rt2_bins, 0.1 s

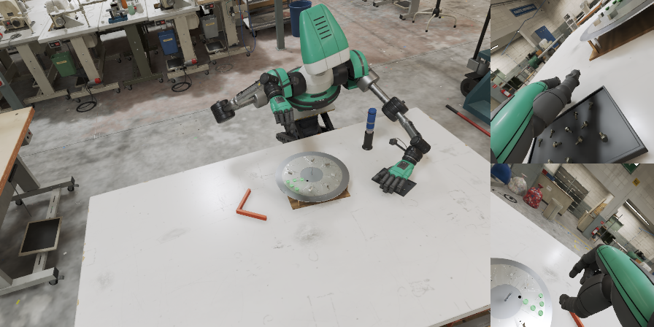R 530 -298 269, 42 0 -91, 91 0 42, 18, tips 15 23 125, 15 70 125, 6 43 74, -10 40 66, -21 39 59. L 738 44 -14, 16 -34 -93, -39 84 -38, 0, tips 64 -95 80, 23 -81 105, 4 -84 111, -13 -78 106, -32 -69 91. Base. Camera 1565 -663 1064, -75 12 -66, 26 96 -13

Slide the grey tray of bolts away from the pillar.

0 128 128 128 128 128 128 207 128 128 128 128 128 128 128 128 128 128 128 128 128 128 128 128 128 128 128 128 128 255 128 128 128 128 128 128 128 128 128 128 128 128 128 128 128 128 128 128
